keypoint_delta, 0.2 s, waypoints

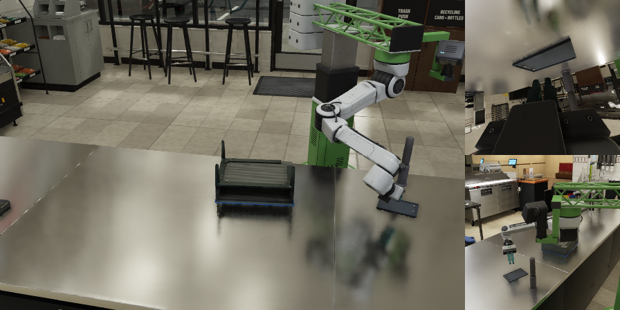R 615 887 1393, 57 64 51, -66 -1 75, 11. Base. Camera 965, 0 45 89, 100 1 0

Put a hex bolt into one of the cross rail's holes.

R545528466493484531487484525 B500500500
